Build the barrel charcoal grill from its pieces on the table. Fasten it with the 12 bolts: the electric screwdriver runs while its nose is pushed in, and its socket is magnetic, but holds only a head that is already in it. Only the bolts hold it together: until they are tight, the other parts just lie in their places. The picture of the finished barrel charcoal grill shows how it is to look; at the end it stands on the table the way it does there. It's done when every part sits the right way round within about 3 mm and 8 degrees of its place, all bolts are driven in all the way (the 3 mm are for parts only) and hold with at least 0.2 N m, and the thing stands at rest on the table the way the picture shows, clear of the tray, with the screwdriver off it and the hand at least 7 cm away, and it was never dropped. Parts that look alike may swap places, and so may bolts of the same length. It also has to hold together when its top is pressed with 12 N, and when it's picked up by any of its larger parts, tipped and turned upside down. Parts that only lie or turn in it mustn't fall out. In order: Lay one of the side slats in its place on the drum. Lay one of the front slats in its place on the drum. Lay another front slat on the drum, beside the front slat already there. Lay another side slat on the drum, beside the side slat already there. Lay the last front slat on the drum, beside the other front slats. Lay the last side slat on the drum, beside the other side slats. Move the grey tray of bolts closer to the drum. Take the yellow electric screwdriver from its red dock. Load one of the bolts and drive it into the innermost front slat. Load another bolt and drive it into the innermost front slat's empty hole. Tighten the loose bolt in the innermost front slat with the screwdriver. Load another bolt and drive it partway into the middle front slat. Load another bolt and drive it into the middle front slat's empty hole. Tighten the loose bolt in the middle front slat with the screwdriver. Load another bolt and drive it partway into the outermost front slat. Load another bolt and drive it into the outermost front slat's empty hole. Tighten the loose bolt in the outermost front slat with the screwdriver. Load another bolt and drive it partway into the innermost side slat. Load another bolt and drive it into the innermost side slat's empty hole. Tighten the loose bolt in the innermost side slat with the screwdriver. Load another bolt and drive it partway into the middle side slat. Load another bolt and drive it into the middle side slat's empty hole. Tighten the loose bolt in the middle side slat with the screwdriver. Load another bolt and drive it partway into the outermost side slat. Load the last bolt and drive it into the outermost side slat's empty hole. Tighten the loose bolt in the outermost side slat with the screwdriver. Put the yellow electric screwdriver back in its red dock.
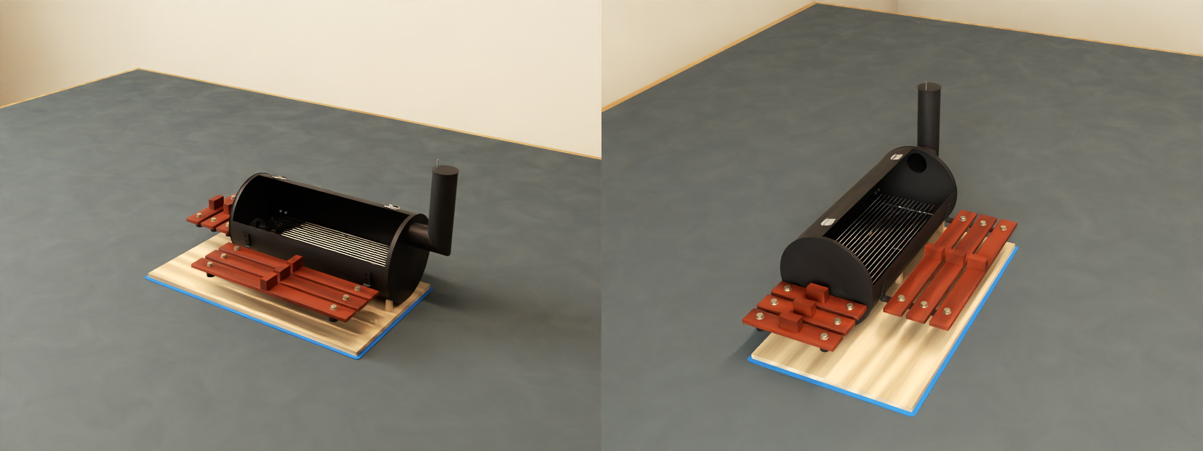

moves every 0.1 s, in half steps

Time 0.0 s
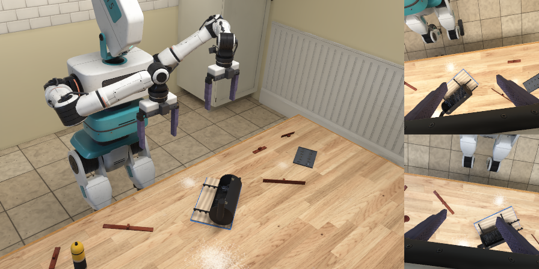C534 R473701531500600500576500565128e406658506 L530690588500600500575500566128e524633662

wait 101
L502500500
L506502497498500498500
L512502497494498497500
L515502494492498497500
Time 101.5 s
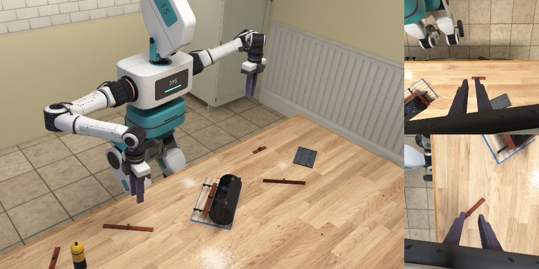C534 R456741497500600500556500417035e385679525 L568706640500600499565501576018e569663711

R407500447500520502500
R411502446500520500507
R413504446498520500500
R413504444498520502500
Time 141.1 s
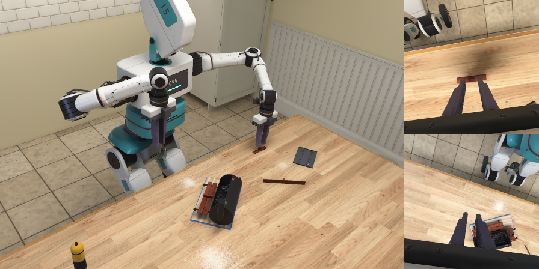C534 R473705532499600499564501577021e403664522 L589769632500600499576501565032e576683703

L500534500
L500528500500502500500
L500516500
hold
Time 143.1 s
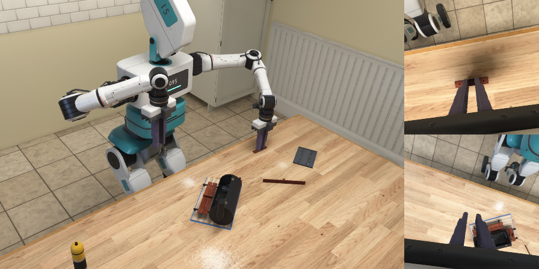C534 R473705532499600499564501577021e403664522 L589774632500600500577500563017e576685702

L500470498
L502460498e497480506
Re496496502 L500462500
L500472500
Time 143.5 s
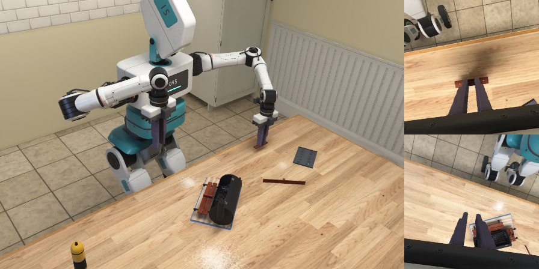C534 R473705532500600499564501577021e403664522 L589766631500600500577500563017e576682703

L500486502
L500496500
hold
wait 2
B500500499
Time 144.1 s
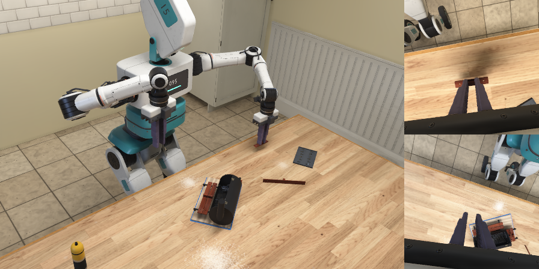C534 R473705532499600499564501577021e403663522 L589765631500600500577500563017e576681703

R494500499 L499500494 B500500490
R481500496500504500500 L497500476500504500500 B500500475
R463500492500510498500 L493500455500510500500 B500500459
R451500494502512498500 L487498443500512498500 B500500446
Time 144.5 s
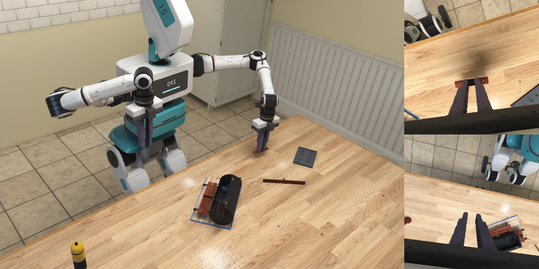C534 R457705530500600499574500567021e390665527 L586765612499600500585501552017e580681689

R451500498502512500500 L485498445500512498500 B500500438
R460500501500510502500 L487500457500510500500 B500500434
R474500501500506502500 L490500471498506500500 B500500434
L495500489 B500500439
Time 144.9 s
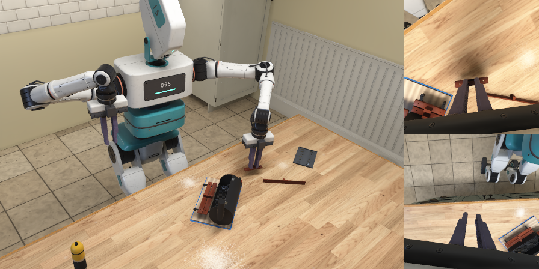C534 R429705532500600500588500548021e361669544 L574765581500600500595500530017e584681653

R506500501 L503500506498498500500 B500500448
R522500497500496500500 L513500523500494500500 B500500461
R535500492500490500500 L525500537500492500500 B500500476
R547500486500488502500 L532500549500490500500
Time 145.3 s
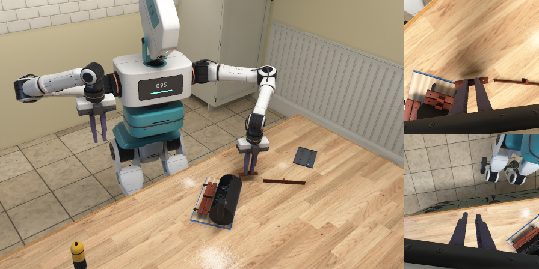C534 R419705534500600500591500541021e352668555 L568765572500600500597500522017e586681641

R549498488500488502500 L532500551500488502500
R539498491500490500500 L525502539500490502500
R522500495 L513500523500494500500
R508502497498498498500 L503500510
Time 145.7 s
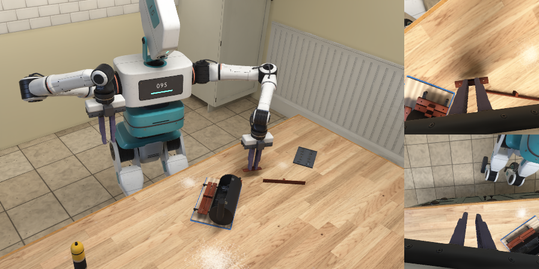C534 R427705532499600501589500546021e358664550 L573765579499600499596501529017e588682651

L500500504
hold
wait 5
L500498500
L500484500500498500500
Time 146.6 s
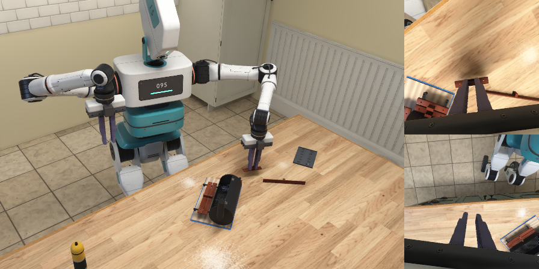C534 R427705532500600500589500546021e358665550 L573765579499600500596501529017e588682651

L498468500500494500500
L494468499500482500500
L492474497500470500500
L492480497500464500500
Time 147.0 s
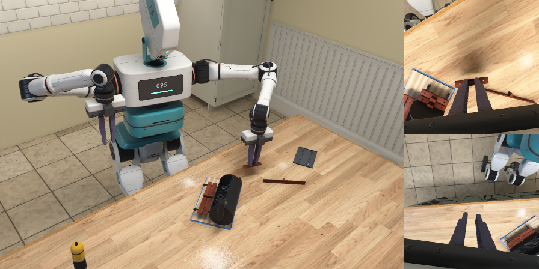C534 R427705532500600500589500546021e358665550 L572759579500600499591501541017e588680652

L494482497500462500500
L491484495500462500500
L491486495500464500500
L491490495500464502500
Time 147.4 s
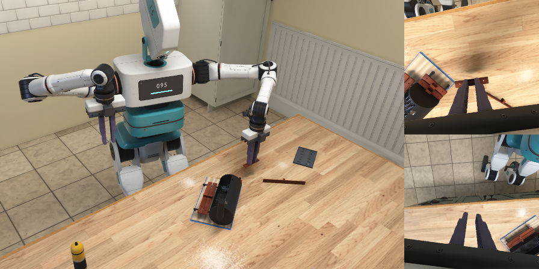C534 R427705532500600500589500546021e358665550 L570755578500600499576500565017e587679651

L489492495500464502500
L489494495500464500500e497488490
L489494495500464500500
L489494495500462500500
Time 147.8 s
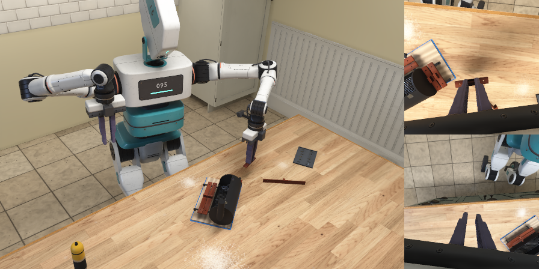C534 R427705532500600500589500547021e358664550 L568754577500600499557501582017e587677649

L489496495500462500500
L489496495500464500500
L489498493500464500500
L487498493500464500500
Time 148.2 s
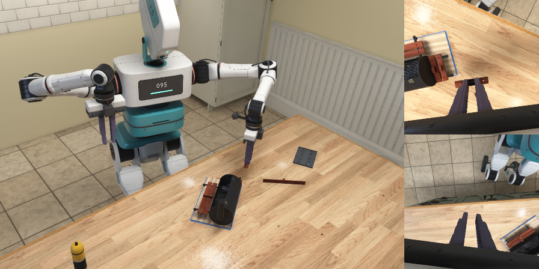C534 R427705532500600500589500546021e358664550 L565753576500600499528501596017e586677647

L487498493500464500500
L489498495500462500500
L489498495500462502500
L489500495500464502500e497492492
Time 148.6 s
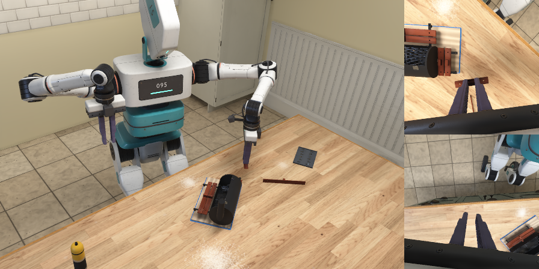C534 R427705532500600500589500546021e358664550 L562752574500600500500500600017e586676645

L489500493500464500500
L489500493500464500500
L489502495500464500500
L489502495500462500500
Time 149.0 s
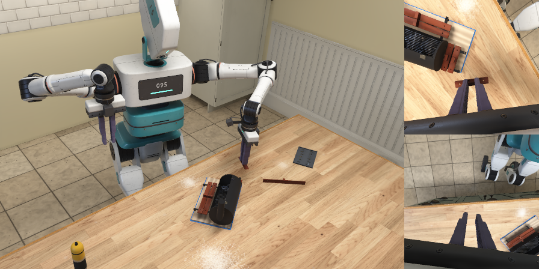C534 R427705532500600500589500546021e358664550 L560752573500600500472500596017e585675643

L487500495500462500500
L487500495500464500500
L487500495500464500500
L489500495500464500500
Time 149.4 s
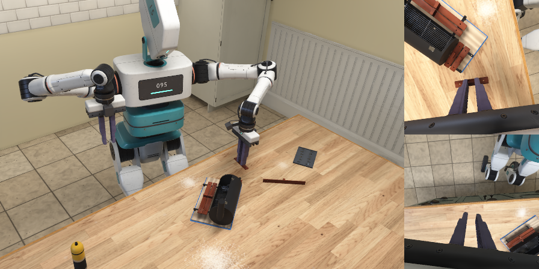C534 R427705532500600500589500546021e358664550 L557752572500600500446500584017e585675641

L489500493500464500500e495490493
L487500493500462500500
L487500493500462500500
L487502495498464500500
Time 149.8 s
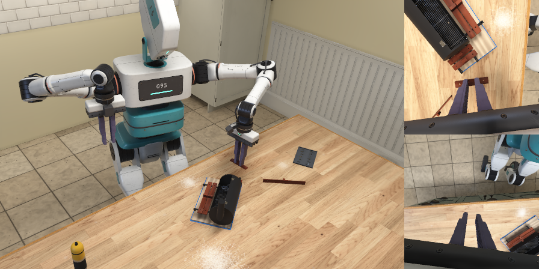C534 R427705532500600500589500546021e358665550 L555753570500600500426500568017e584673639

L489502495498464500500
L489504493500464500500
L487506493500464500500
L489510493500464500500
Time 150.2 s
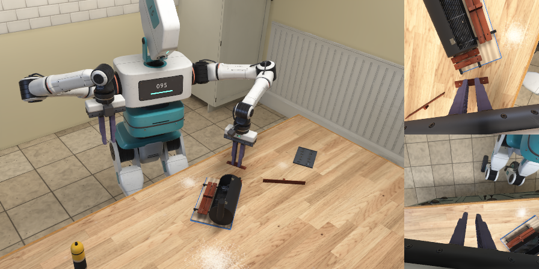C534 R427705532500600500589500546021e358665550 L552753569500600499409500541017e583673637

L491514495500466500500
L496520497500476500500
L500524498500490500500
L500518498
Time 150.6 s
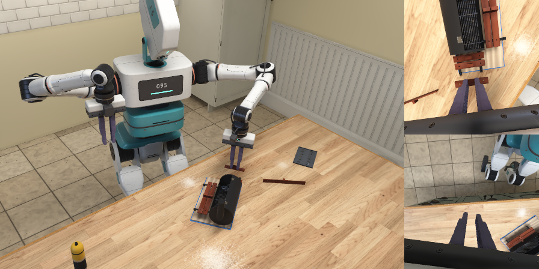C534 R427705532500600500589500546021e358665550 L551758568500600500403500524017e583675635

hold
hold
hold
L500498500500498500500
hold
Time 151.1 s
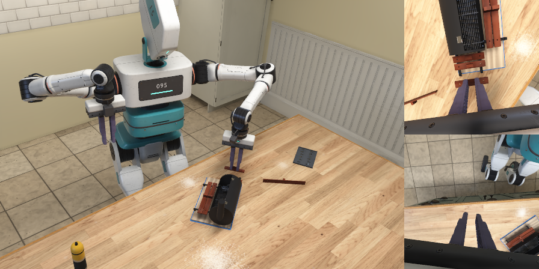C534 R427705532500600500589500546021e358665550 L551758568500600500403500524017e583675635

hold
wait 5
L500502498
L497506488
L493512479500502500500
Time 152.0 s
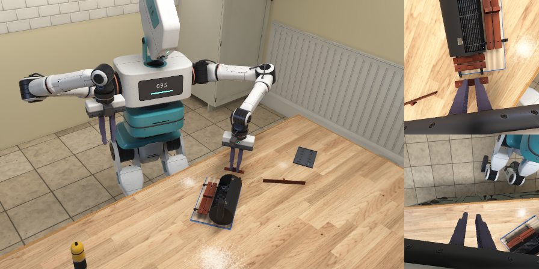C534 R427705532500600500589500546021e358665550 L551759566500600500403500524017e582675634

L491516479
L494518485e492500483
L497518492
L500516496
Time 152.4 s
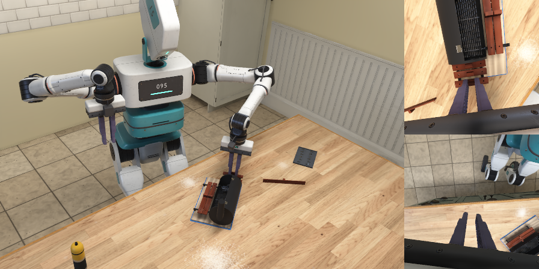C534 R427705532500600500589500546021e358665550 L550763563500600500403500525017e580676630

hold
hold
L500500500
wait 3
L500502500
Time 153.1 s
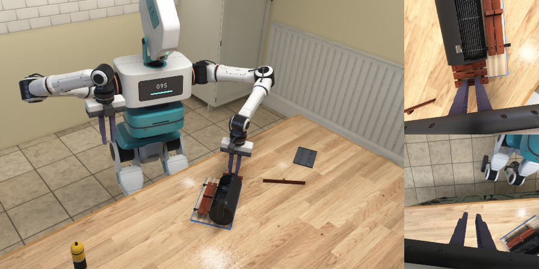C534 R427705532500600500589500546021e358665550 L550764563500600500403500524017e580677629

L500504500
hold
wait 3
L500500500500500500515
L500500500500500500514
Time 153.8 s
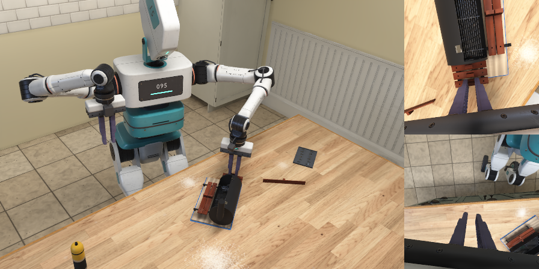C534 R427705532500600500589500546021e358665550 L550765563500600500403500524017e580677629

hold
hold
hold
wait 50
L502492500
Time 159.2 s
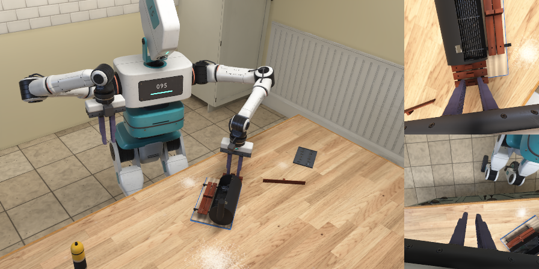C534 R427705532500600500589500546021e358665550 L550765563500600500403500524031e580677629

L504476502500502500500
L516470502500508500500
L537476504500522500500
L553486504500530500500
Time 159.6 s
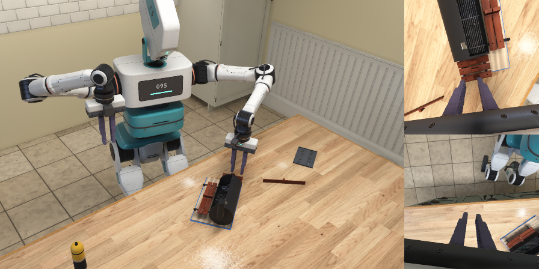C534 R427705532500600500589500546021e358665550 L555759564500600500406500535031e582675632

L559492503500534500500
L561496503500534500500
L559500503500534500500
L557502505500536500500
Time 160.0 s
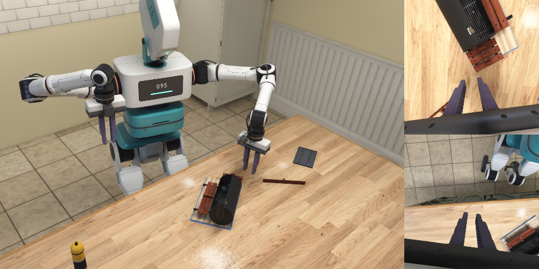C534 R427705532500600500589500546021e358665550 L568758564500600499419500559031e584677637

L557502505500536498500
L557502505500534498500e503500512
L557502505500534500500
L559502505500534500500
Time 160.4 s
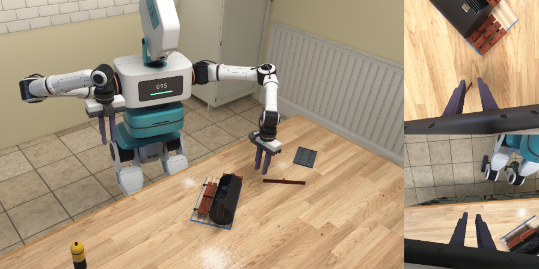C534 R427705532500600500589500546021e358665550 L581759566500600499437500578031e585678640

L559506507500536498500
L559504509500536498500
L561500509500534500500
L561500507500534500500
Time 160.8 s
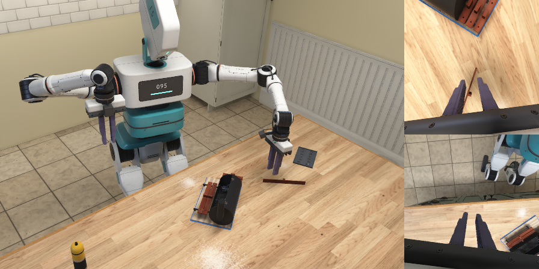C534 R427705532500600500589500546021e358665550 L594759568499600499460500592031e586680642

L559502503500536498500
L559502501500536498500
L559502503500534500500
L557506503500534500500
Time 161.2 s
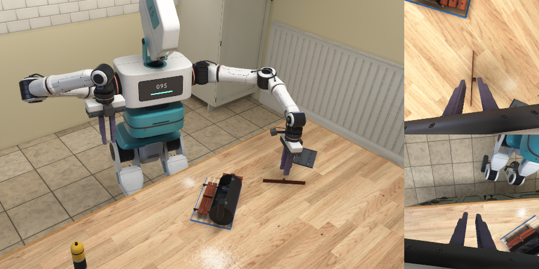C534 R427705532500600500589500546021e358665550 L607760568499600499486501599031e585682640

L553514504500534498500
L541522503500526498500
L522530499500512498500
L506528499500504498500e499504492
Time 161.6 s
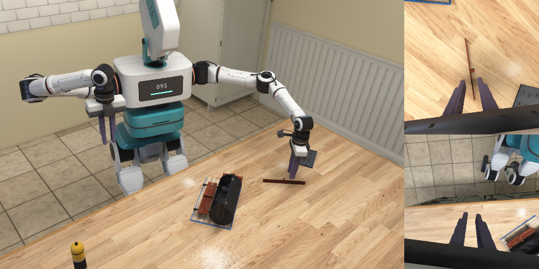C534 R427705532500600500589500546021e358665550 L614765569499600500501500600031e585686637

L500514500
hold
hold
hold
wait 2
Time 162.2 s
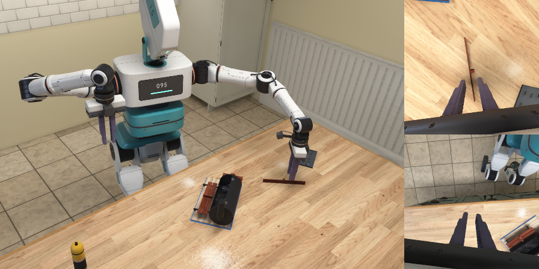C534 R427705532500600500589500546021e358665550 L614766569500600499502501600031e585685637

hold
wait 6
L504504500
L512514499
L518522498
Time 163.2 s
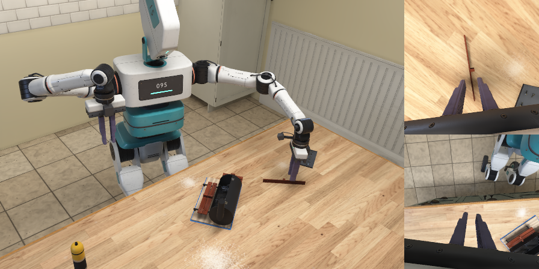C534 R427705532500600500589500546021e358665550 L616767569500600499502501600031e584686636

L518530498
L514532500
L506528501
L502522502
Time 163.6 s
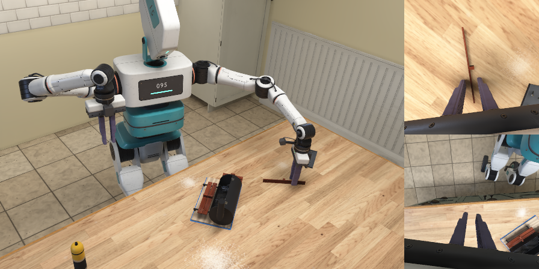C534 R427705532500600500589500546021e358665550 L618774569500600499502501600031e583690633

hold
hold
L500500500500500500469
L500500500
hold
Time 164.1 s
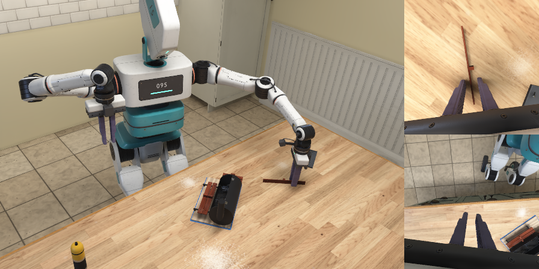C534 R427705532500600500589500546021e358665550 L618775569500600499502501600031e583691633

hold
hold
hold
hold
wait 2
